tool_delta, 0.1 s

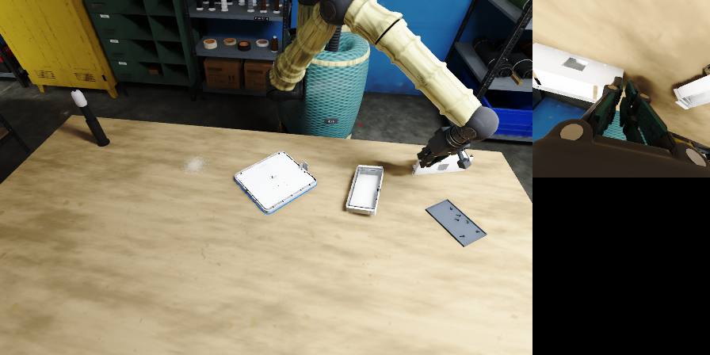R 522 656 692, -4 91 41, -99 0 -11, 8. Base. Camera 750, 0 73 68, 100 1 0

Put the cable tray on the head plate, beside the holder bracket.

R499501511500500500499 B500500500
